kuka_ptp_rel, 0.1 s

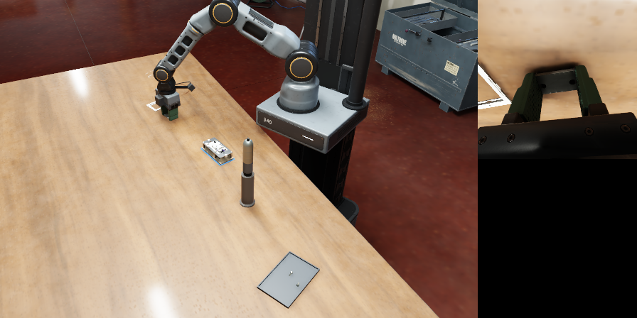R joints 60 51 91 -1 38 -47, 311 -434 15, -1 0 -100, 20 98 -1, 43. Torso joints 474. Base. Camera 1279 721 934, -61 -50 -61, -63 77 0

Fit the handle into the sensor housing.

PTP_REL {A1 0.00, A2 -0.96, A3 0.35, A4 0.01, A5 0.60, A6 -0.02}
GRIP(40.4)
